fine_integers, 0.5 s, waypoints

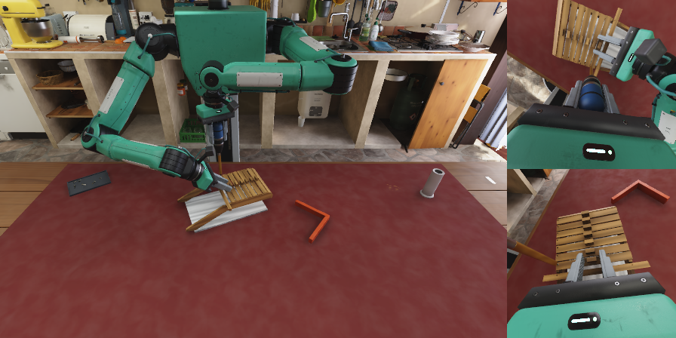R 480 -73 98, -11 74 -67, 99 15 0, 30. L 408 -80 245, 1 0 -100, 29 -96 0, 36. Base. Camera 1194 -165 700, -77 21 -60, 25 97 1
47962,-7271,9847,-15676,-18311,-7031,3006,40820,-7959,24542,31056,4625,88,3585,0,0,0

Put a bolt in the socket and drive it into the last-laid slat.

47845,-7279,9385,-15710,-18327,-6958,3006,40481,-7959,24465,31051,4627,40,0,0,-4,4
